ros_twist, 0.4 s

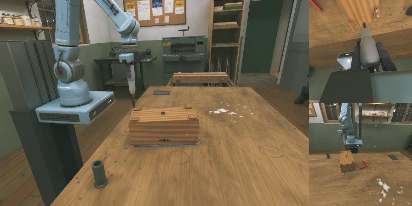R 405 -42 336, 0 0 -100, 0 -100 0, 34. Base. Camera 664 -782 479, -20 91 -35, 98 20 -5

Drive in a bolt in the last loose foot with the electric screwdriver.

twist: {linear: {x: 0.032, y: -0.122, z: 0.010}, angular: {x: 0.00, y: 0.00, z: 0.00}}
gripper: {position: 0.000}
cmd_vel: {linear: {x: 0.000, y: 0.000}, angular: {z: 0.000}}
